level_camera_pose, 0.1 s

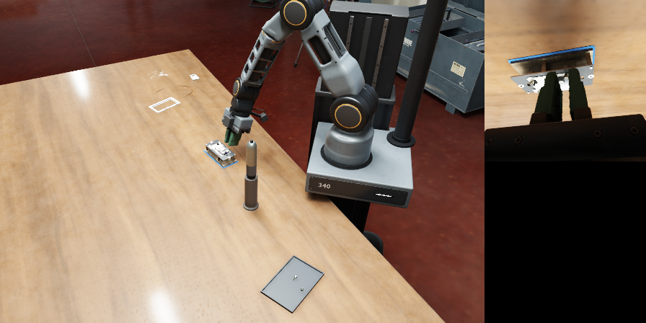R -39 870 1240, -26 95 -19, 59 0 -81, 12. Base. Camera 934, 0 61 79, 100 0 0
R490718560474595481559500419012 B500500500

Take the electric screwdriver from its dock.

R487707556474594477561497421052
